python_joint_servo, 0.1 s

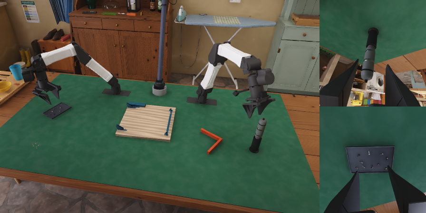R joints -50 38 61 81 89 52, 350 -590 89, 1 0 -100, 98 -22 1, 65. L joints -36 17 72 58 90 -1, 412 555 188, 43 31 -85, -58 81 0, 62. Camera 1441 267 916, -80 -15 -58, -18 98 0
right.servo_j([-0.875, 0.666, 1.065, 1.409, 1.562, 0.913])
right.gripper.move(0.065)
left.servo_j([-0.627, 0.302, 1.263, 1.021, 1.570, -0.010])
left.gripper.move(0.062)

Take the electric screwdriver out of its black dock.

right.servo_j([-0.902, 0.659, 1.077, 1.414, 1.570, 0.938])
